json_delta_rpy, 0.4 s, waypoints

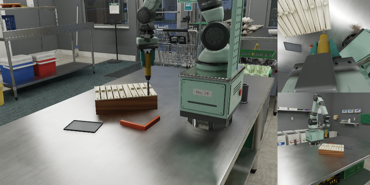R 309 13 241, 0 -1 -100, -75 -66 1, 37. Camera -332 1118 513, 51 -80 -31, -85 -53 -3

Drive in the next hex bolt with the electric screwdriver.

{"arm": {"position": {"x": -1.0, "y": -0.1, "z": -4.1}, "rotation": {"roll": 0.3, "pitch": 0.1, "yaw": 0.0}, "grip": 0.00}}
